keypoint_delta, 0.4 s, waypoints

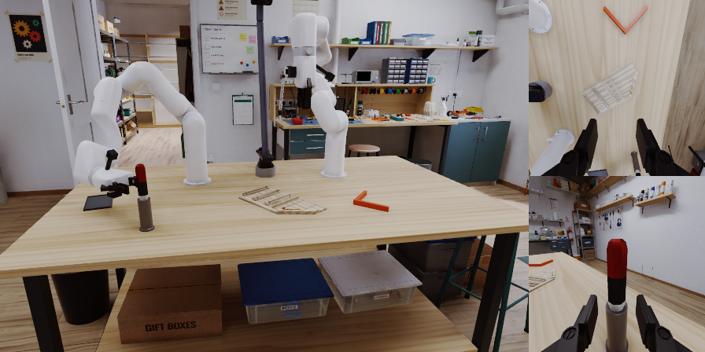R -425 349 1016, 84 0 -54, -54 1 -84, 50. L 139 97 1203, 2 100 0, 17 0 -99, 50. Camera 1245, 0 30 96, 100 0 0

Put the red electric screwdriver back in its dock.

R483500511499501501499501501 L500500500500500500500500500
